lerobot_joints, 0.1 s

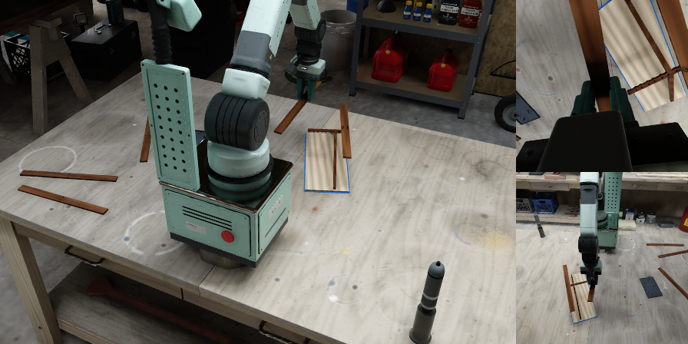R joints -3 37 0 103 5 35 0, 506 8 200, 8 6 -100, 0 -100 -6, 23. Camera -927 -554 1003, 72 37 -58, 45 -89 -1
{"j1.pos": -2.8, "j2.pos": 37.5, "j3.pos": 0.3, "j4.pos": 102.7, "j5.pos": 4.9, "j6.pos": 35.1, "j7.pos": -0.4, "grip.pos": 25}

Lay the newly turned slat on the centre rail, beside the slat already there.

{"j1.pos": 5.3, "j2.pos": 38.7, "j3.pos": 4.0, "j4.pos": 102.8, "j5.pos": 0.2, "j6.pos": 34.2, "j7.pos": -16.6, "grip.pos": 0}
